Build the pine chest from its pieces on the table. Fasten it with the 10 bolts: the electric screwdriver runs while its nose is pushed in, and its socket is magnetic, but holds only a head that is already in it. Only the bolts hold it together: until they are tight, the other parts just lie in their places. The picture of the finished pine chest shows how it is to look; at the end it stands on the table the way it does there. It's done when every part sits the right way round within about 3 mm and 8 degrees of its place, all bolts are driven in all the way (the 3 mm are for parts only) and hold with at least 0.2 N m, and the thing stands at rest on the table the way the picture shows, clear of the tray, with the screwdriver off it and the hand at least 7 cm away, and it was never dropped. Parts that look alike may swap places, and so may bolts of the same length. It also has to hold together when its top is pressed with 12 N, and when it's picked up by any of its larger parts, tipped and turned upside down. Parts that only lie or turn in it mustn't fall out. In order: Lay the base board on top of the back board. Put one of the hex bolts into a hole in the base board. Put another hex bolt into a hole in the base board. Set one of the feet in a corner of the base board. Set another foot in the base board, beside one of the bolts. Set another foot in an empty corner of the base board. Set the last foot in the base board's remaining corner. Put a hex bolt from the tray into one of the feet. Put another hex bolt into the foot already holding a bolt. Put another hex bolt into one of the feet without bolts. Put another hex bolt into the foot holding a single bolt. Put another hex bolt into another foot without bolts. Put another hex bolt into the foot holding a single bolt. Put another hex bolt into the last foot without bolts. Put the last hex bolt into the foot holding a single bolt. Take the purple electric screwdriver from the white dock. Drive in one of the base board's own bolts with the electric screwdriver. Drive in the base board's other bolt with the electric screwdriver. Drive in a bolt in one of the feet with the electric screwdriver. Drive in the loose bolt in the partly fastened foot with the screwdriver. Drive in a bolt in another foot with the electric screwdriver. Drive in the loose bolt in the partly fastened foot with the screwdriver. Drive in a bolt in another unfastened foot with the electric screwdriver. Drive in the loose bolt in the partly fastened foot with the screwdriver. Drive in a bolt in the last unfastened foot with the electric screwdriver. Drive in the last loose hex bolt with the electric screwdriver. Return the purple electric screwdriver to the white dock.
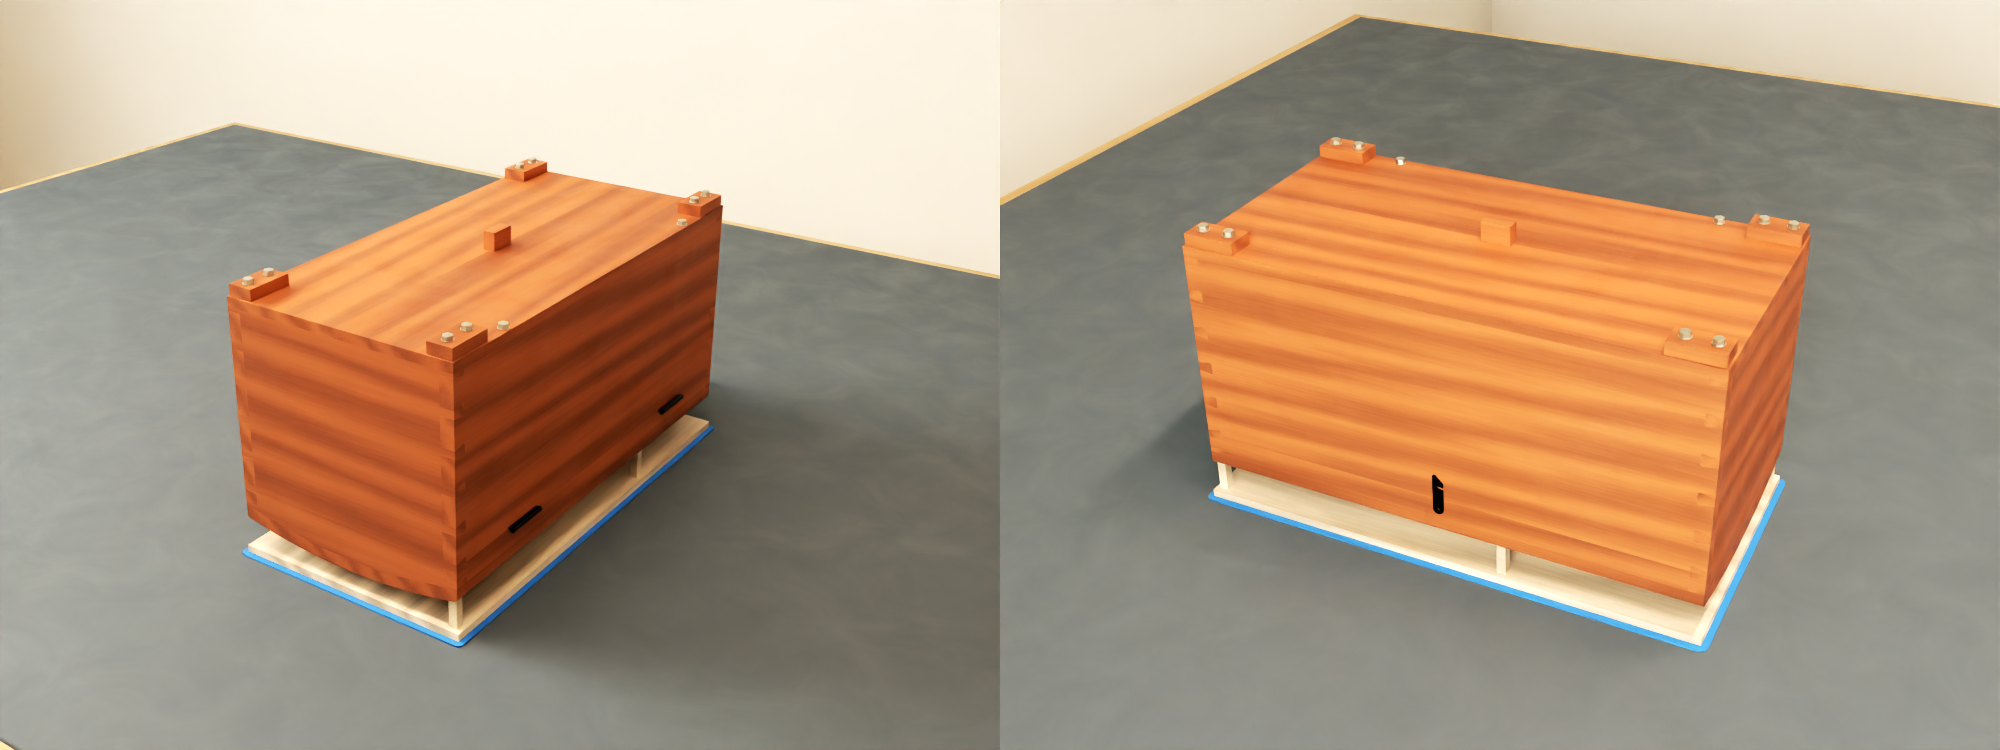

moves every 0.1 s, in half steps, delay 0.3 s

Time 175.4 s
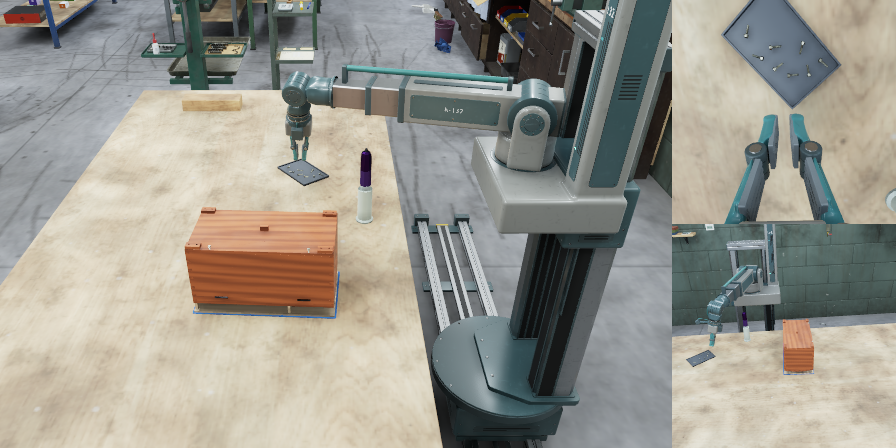C533 R474702649500597524600501496011e499646630

R520544555499520498500
R511536532
R506526515502506499500
R502516506
hold
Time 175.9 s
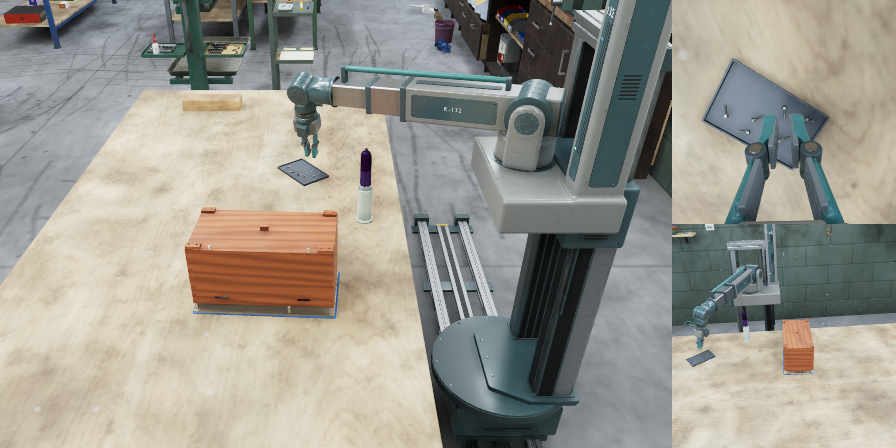C533 R482710671509597522595498468011e500653647

hold
hold
hold
hold
hold
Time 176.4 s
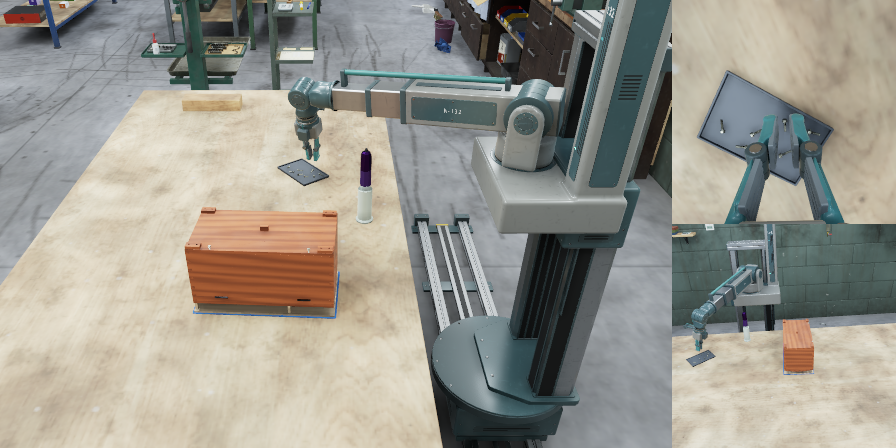C533 R483714673510597522594498466011e500656649

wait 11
R500504500
R501512502500498500500
R501526502500496500500
R502540501500494500500
R502546501499494498500
R502544501
R500534500
R500524500
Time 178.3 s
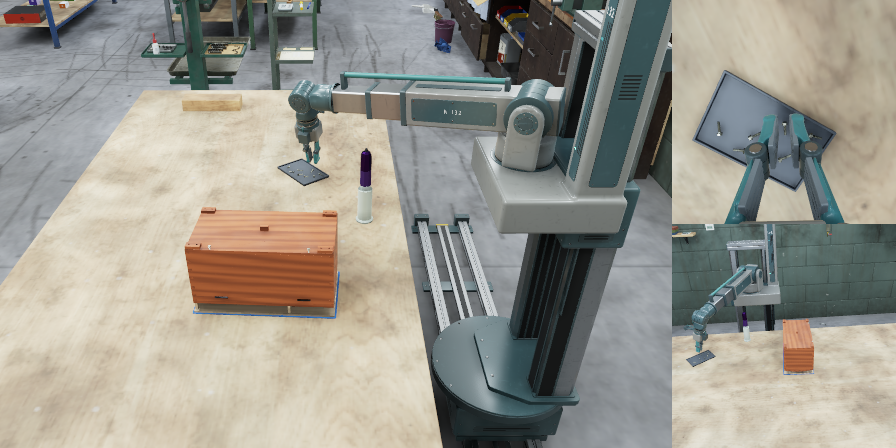C533 R483717673510597522594498467011e500659649

R498512501
hold
hold
R498502501499500502495
R498502501499500502495
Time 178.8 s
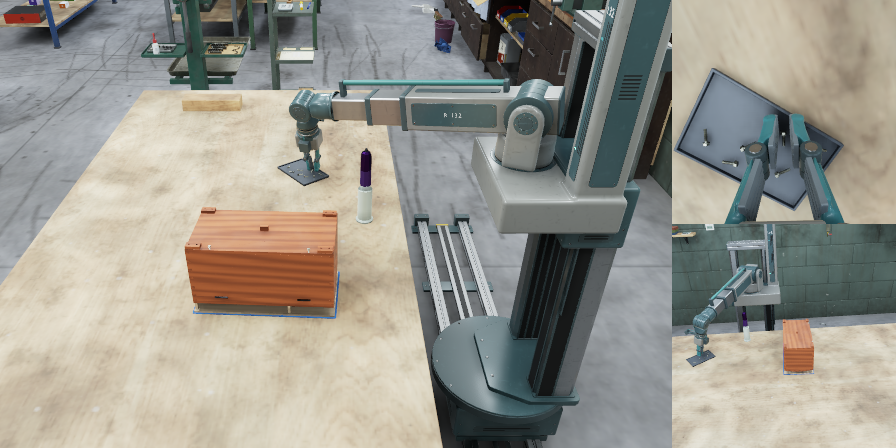C533 R483723674510597522595497469011e500664649

R498502501500500500495
R500502500500500500500
hold
hold
hold
hold
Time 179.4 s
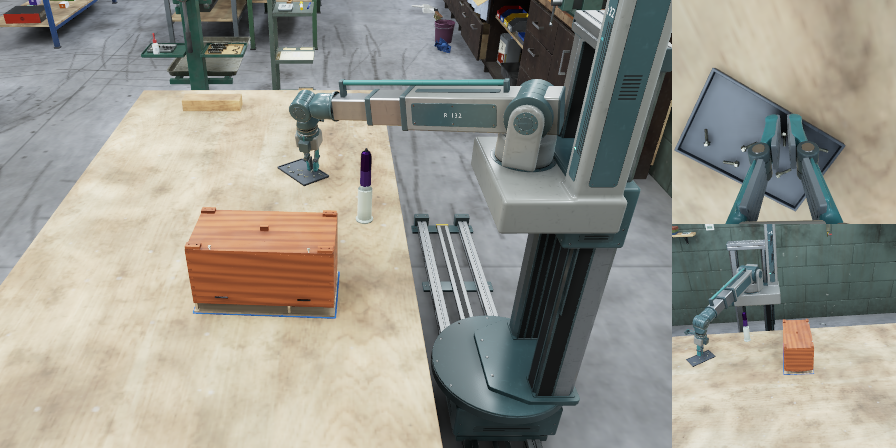C533 R482724674510597522595498469007e500664649

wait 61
R501498502
R500490500
R499478498502498499500
R500466485504496499500
R500456465510492497500
R499448438515486496500
R495444410524478495500
R496440389530474496500
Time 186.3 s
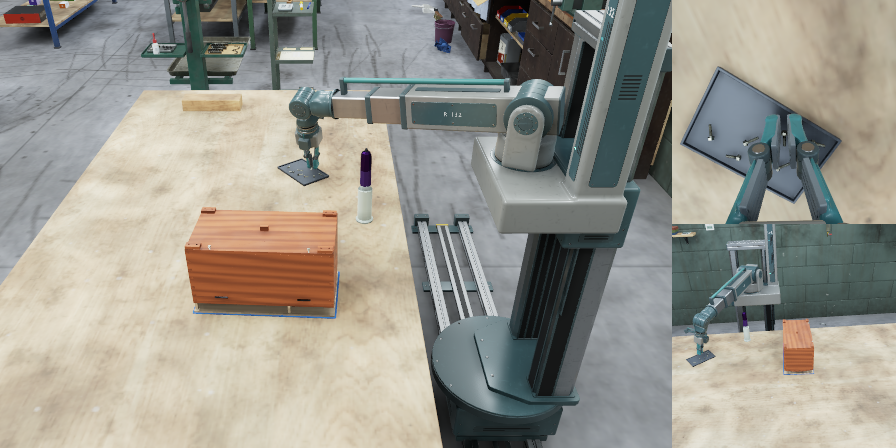C533 R482720673510597523595498470007e500662648

R496440376534470497500
R496440368537468498500
R494440367537466500500
R489438366536466502500
R487436366537466504500
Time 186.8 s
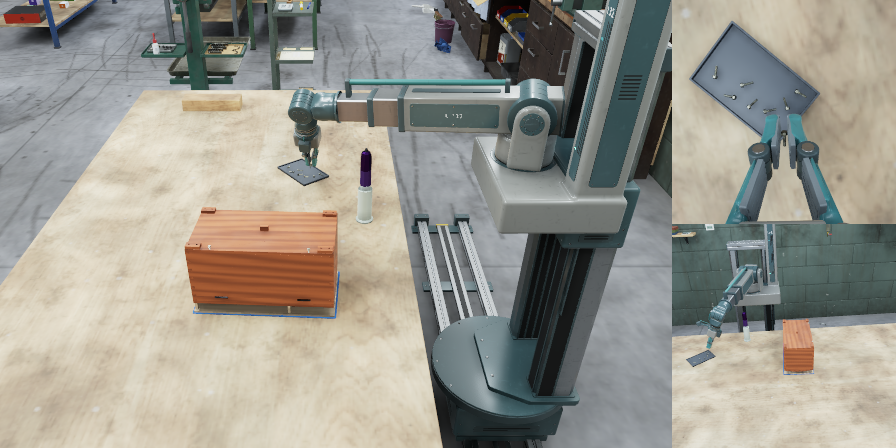C533 R482709654508591540599499484007e502656627

R487434366535466507500
R489432364535466507500
R488432362536466509500
R488432360534468511500
R488434360535468513500
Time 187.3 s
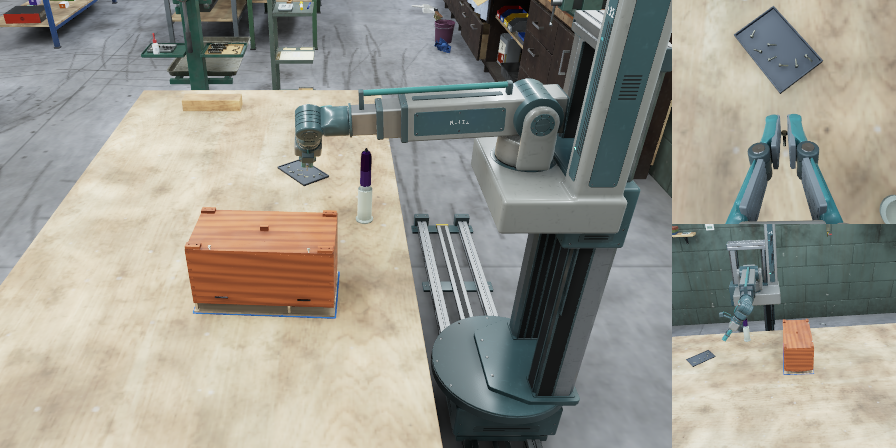C533 R479697628494578562600502507007e508651595

R490438361533468516500
R492440361534468517500
R494442360532468518500
R498444359533468520500
R503448362533470520500
